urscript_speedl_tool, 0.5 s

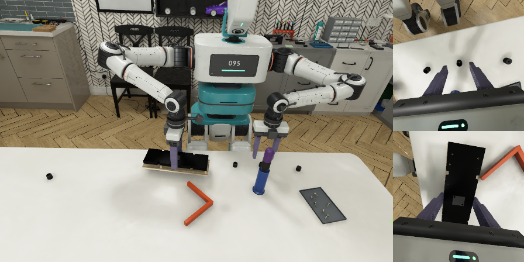R -57 645 705, 0 100 -1, -13 -1 -99, 80. L 310 656 750, 0 100 0, 100 0 -4, 62. Base. Camera 718, 2 58 81, 100 -4 0

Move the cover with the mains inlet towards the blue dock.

speedl(in_tool([0.100, -0.091, 0.039, 0.01, 0.01, -0.30]), a=5) # right
rq_move(116) # right
speedl(in_tool([0.000, 0.000, 0.000, 0.00, 0.00, 0.00]), a=5) # left
rq_move(131) # left
set_base([0.000, 0.000, 0.000])
